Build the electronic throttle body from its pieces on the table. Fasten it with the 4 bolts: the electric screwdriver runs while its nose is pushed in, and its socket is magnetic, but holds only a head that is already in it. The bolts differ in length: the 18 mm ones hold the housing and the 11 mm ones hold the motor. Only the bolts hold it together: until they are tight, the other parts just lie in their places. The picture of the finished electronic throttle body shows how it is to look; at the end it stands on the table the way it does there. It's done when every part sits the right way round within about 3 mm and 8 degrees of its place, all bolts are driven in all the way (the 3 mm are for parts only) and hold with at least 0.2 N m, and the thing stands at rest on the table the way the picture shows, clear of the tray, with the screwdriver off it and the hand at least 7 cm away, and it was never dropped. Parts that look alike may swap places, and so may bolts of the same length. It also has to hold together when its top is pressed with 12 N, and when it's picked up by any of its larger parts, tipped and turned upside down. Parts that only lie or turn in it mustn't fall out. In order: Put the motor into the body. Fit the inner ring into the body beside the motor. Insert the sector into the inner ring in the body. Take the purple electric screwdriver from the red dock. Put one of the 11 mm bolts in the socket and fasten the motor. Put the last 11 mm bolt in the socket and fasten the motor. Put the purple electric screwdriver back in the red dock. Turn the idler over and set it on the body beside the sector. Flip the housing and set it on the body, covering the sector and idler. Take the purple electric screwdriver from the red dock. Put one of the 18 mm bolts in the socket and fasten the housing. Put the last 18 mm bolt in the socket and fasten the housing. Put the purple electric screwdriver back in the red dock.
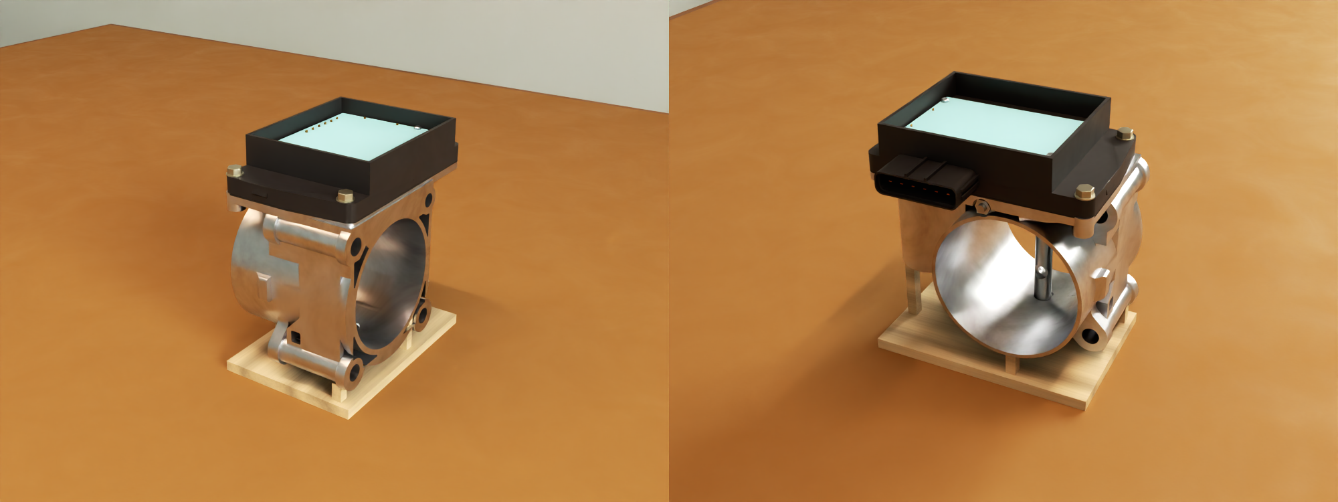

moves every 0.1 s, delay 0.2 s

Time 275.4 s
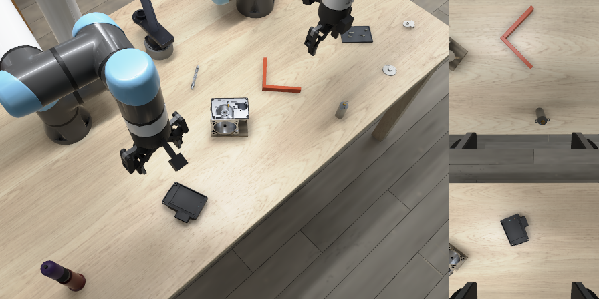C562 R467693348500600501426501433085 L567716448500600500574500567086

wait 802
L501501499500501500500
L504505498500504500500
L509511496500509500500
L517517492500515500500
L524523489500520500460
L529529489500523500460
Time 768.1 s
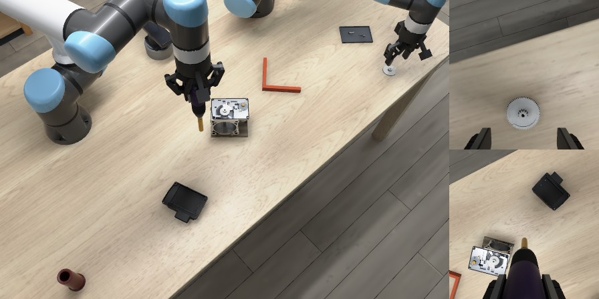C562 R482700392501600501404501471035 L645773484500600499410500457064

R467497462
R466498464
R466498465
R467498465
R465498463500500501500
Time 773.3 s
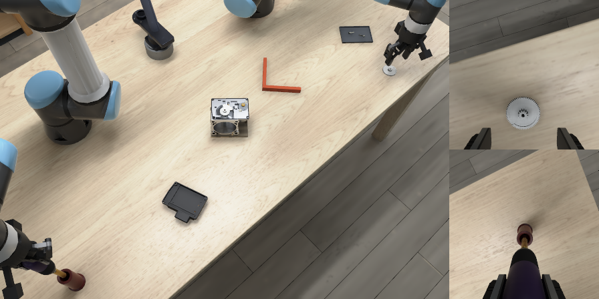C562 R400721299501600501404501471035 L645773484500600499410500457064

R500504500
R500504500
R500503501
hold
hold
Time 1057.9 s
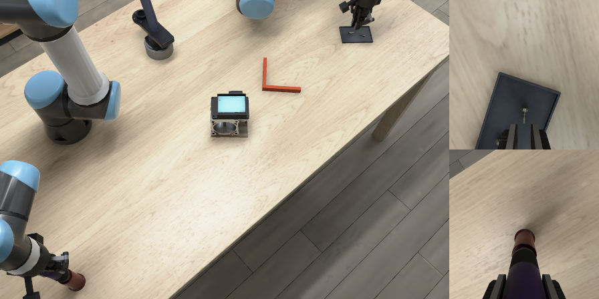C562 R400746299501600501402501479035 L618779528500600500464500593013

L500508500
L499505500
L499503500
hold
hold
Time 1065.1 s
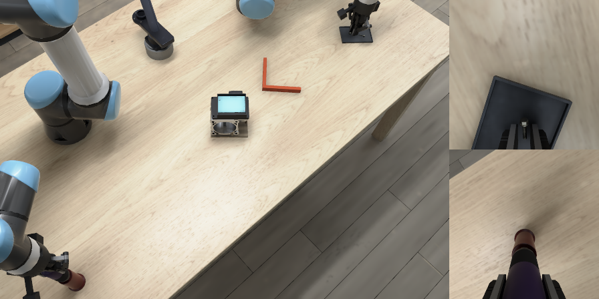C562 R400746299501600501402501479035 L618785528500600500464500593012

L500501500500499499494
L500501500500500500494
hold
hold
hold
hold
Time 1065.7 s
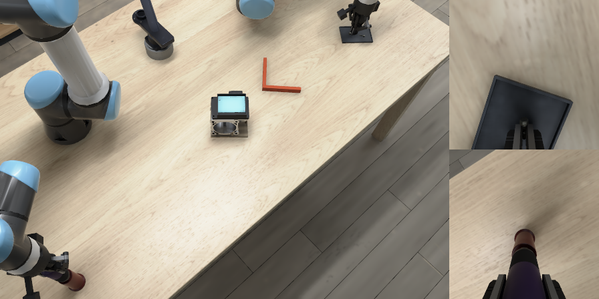C562 R400746299501600501402501479035 L618785528500600500463500593003

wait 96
R500497500 L500498500
R500492500 L500494500
R501482500 L498488496500500501500
R501472500 L494483491500501503500
R501465500 L490479484500501506500
R500460499 L485476477499502509500
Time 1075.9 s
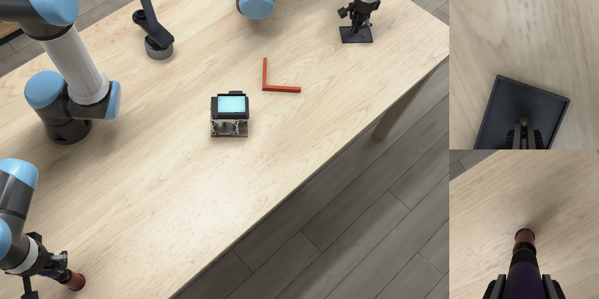C562 R400744299501600501402501479035 L618784527500600500463500593004

R503459501 L482475471499502511500
R508459505 L480475467499502512500
R516463512 L479477465498502513500
R525467519500499500500 L477479463497502514500
R531471522 L476482461498502514500
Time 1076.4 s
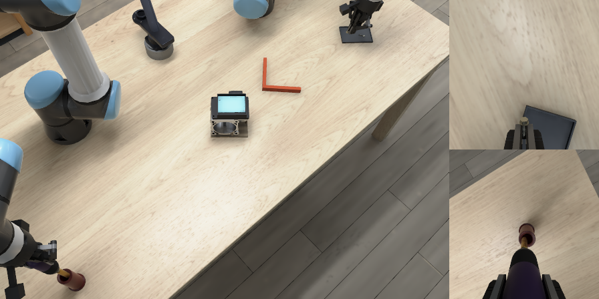C562 R401724299501600501402501479035 L610771516486599499466496594004

R534474524 L476483460498502513500
R534476525 L476485460497502513500
R533478526500499499500 L476487461497502513500
R533478526 L477486460497502513500
R534479526501499500500 L478485459497502513500
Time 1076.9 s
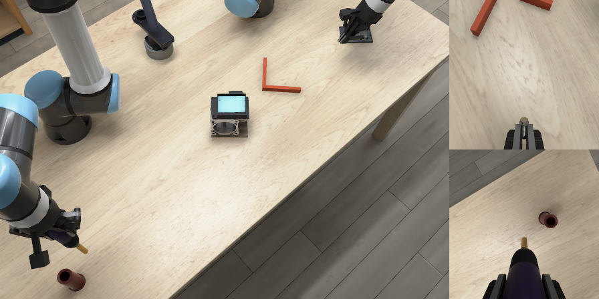C562 R418707312500600500402500478035 L597760492462592497472492596004

R536481526501499500500 L478487458497501513500
R538481526 L476489457497501513500
R539481527500499499500 L475490456497501514500
R539483527 L476490457497501513500
R539483527 L476490457497501513500
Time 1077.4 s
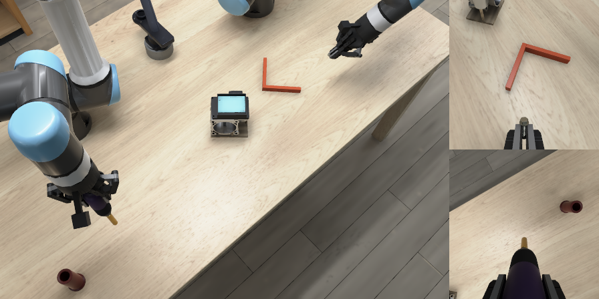C562 R435697326500600501403500477035 L586753472444583495477490597004

R537483526 L475490459496501513500
R537482527500499499500 L474491459496501513500
R537483528 L474491460497501513500
R539486530501499500500 L473491459497501513500
R540489531501499500500 L473491458496501513500
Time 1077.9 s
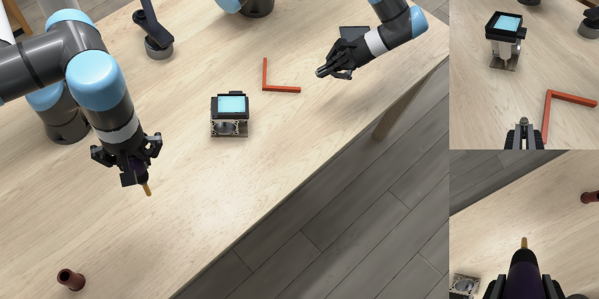C562 R457686343500600500403500475035 L571747446426566493483491598004

R539490529 L473491459496500513500
R538490528500499499500 L473490460497500513500
R539491528 L472490460496500513500
R540492528501499499500 L472491461496500513500
R540493528 L472492463497500513500
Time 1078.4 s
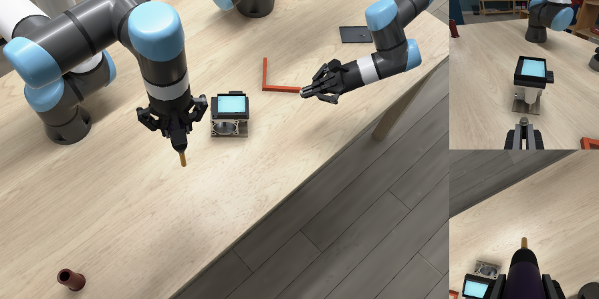C562 R478680360500600500404500474035 L556741424413548492487493599004

R540494527 L471493463497500513500
R539496527500499500500 L470494464496500513500
R537498528 L470493466496500514500
R536500527501499499500 L470494469496500513500
R535503525501499499500 L469496472497500511500
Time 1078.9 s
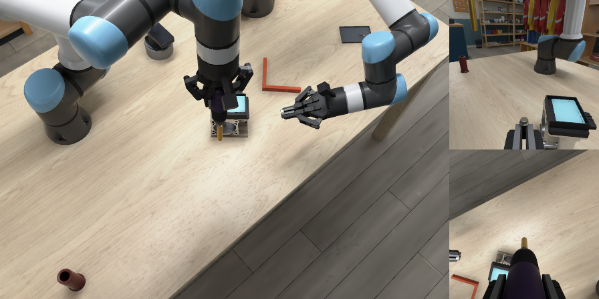C562 R498676374500600500404500473035 L542737405405529491489497599004

R529506521 L471498479498499509500
R523509516 L473499485499499507500
R515509509500499499500 L480500491499500504500
R507508503 L487501496
R502504500 L493501499
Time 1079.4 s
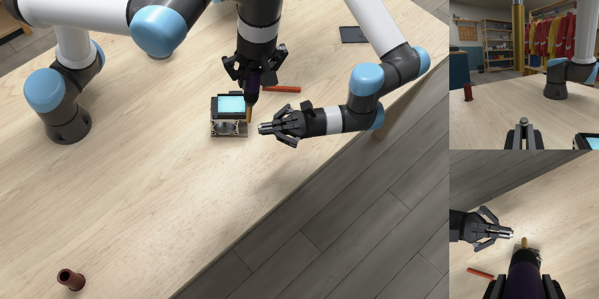C562 R516679389500600501404500471035 L524734390401510490490500599004

R500501500
R500499500
hold
hold
hold
hold
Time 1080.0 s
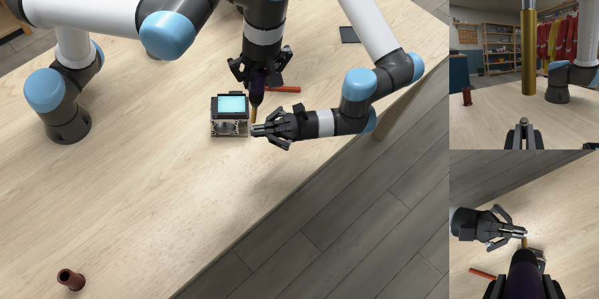C562 R518681390500600501404501470035 L521734389401508490490501599004

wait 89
R500500500
R500503499
R500506499
R500509498
R500509498
R500508498
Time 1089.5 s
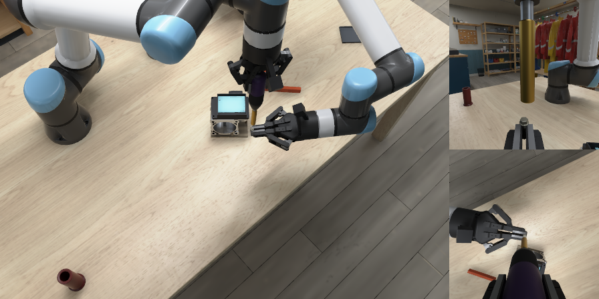C562 R518684390500600501404501470035 L521734389401508490490501599004

R500504499
hold
hold
hold
hold
hold
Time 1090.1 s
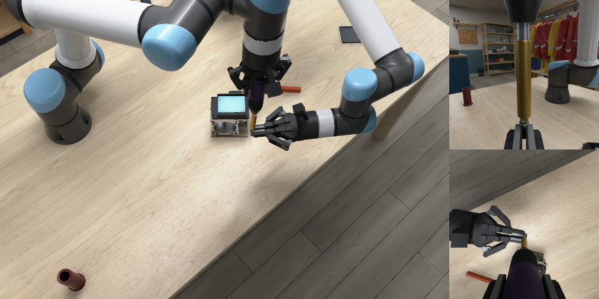C562 R519687389500600501404501470035 L521734389401508490490501599004

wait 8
R500500500
R500502500
R500502500
R500502500
R500502500
R499503500
R499504500
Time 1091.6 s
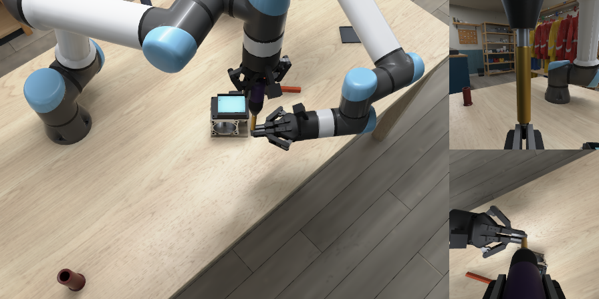C562 R519688389500600501404501470035 L521734389401508490490501599004

R500505500 L500498500
R501504499 L500499500500500500494
L500498500
R500503500
hold
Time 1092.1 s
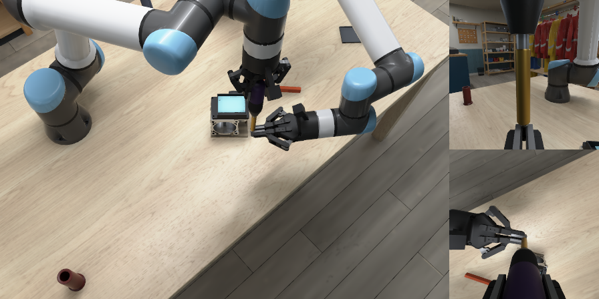C562 R519689389500600500404500470035 L521734389401509490490501600003

R500500500
R501498500
hold
hold
hold
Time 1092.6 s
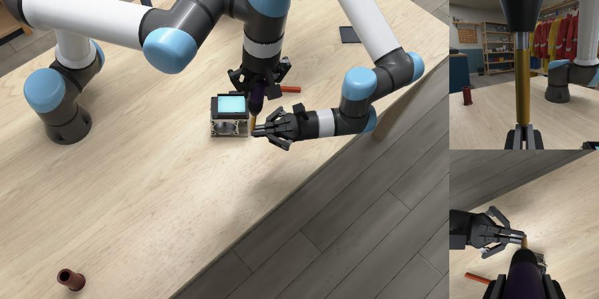C562 R519689389500600500404500470035 L521734389401509490490501599003

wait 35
R500498500
R501494500
R501490500
R500487500
R500488499
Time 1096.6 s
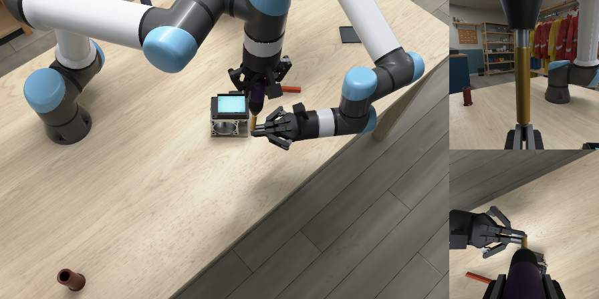C562 R519687389500600501404500470035 L521734389401508490490501599003

R500490499 L500501500
R500494500
R500497500
hold
hold
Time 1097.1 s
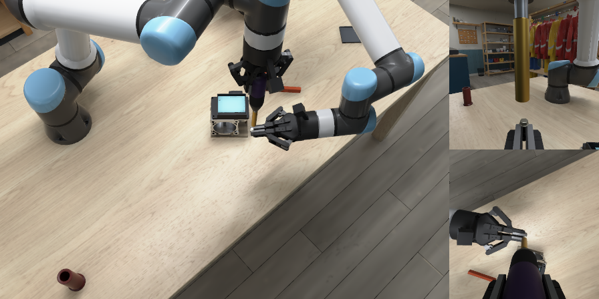C562 R519683389500600501404501470035 L521734389401508490490501599003

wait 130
R500500501
R499503501
R498506501
R498509501
R499508501
R499505501
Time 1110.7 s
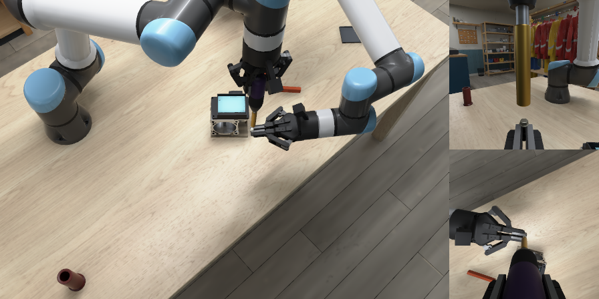C562 R518684389500600501404500470035 L521734389401508490490501599003

R499502500 L500499500
hold
hold
hold
hold
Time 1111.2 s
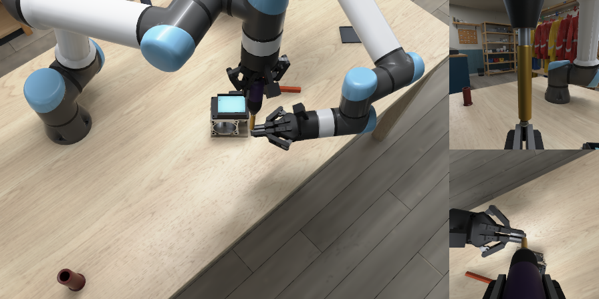C562 R518688389500600501404501470035 L521734389401508490490501599003

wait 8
R500500500
R500501499
R500502499
R500503500
R500504500 L500500500
R500505499
R501505499
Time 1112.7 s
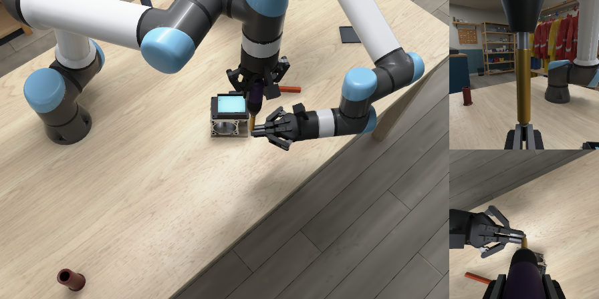C562 R518689389500600500404501470035 L521734389401509490490501600003

R501504500
R500504500
R500503500
R500501500
R500497500
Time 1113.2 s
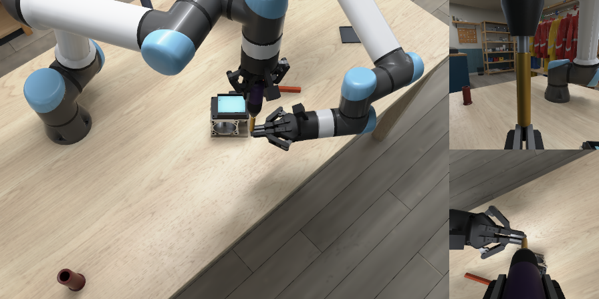C562 R518690389501600501405501470035 L521734389401509490490501600003

hold
hold
hold
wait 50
L500500500500500500514
L500500500500500500511
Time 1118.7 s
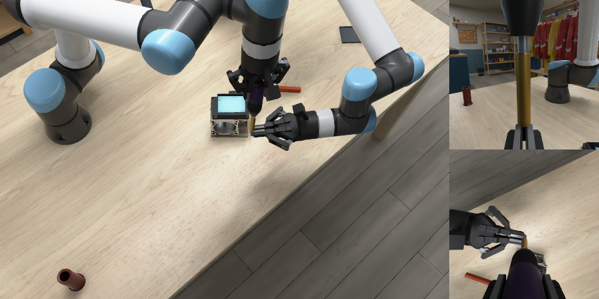C562 R518689389501600501404501470035 L521734389401508490490501600003

hold
hold
R500498500 L501500500
R499495501 L505500500
R497492504 L510500501
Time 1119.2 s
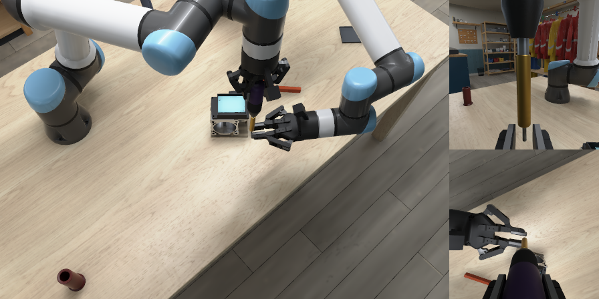C562 R518690389500600501404500470035 L521734389401508490490501600017

R493488511 L517502505503499499500
R489487519 L524504511507499497500
R485489529 L531505519512498495500
R480495536 L534505525516497492500
R477501539 L536506531520496490500
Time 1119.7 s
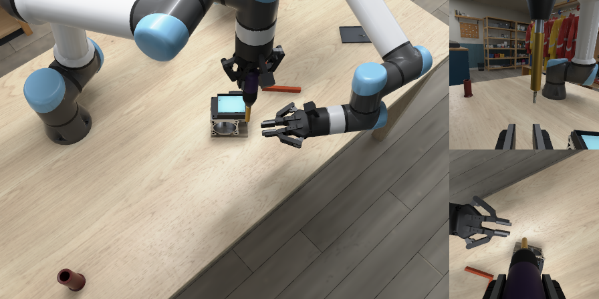C562 R514685395501600500404501470035 L530735393401512489489493599017

R477508540 L535507534522496489500
R476514540 L535506535523494488500
R476519537 L533504536522493488500
R478524535 L532504538522492488500
R481528533 L530505538522492488500
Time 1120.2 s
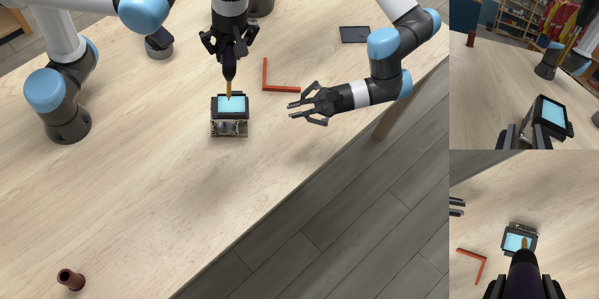C562 R501689416500600500404500470035 L549739411406533489475459588017

R485530529 L528506538521491488500
R488530525 L528507539520490488500
R490527519 L529507541519489488500
R492521512 L528508541519489489500
R495513506 L528508541519488489500
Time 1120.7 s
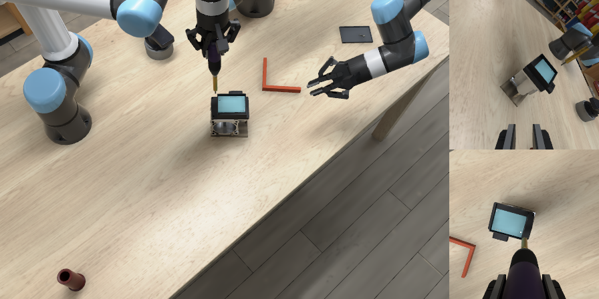C562 R492706432500600500404500470035 L565742432417554490451436559017

R498506501 L527507540518487488496
R499501500 L526505539517486488500
L526505540516485488500
L526505541515485488500
L526506542515484488500
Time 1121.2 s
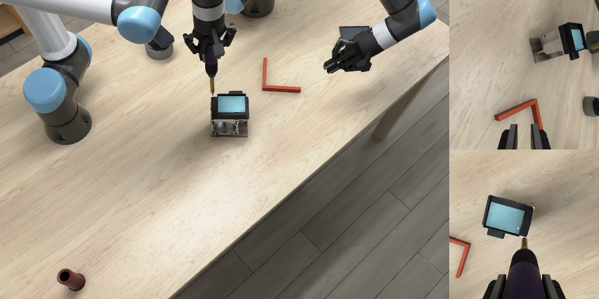C562 R490712434500600501404500470035 L579746453430571492430433524013

L526508541514484488500
L527509542514483488500
L528509541513482488500
L528509541512482488500
L527509540511481488500
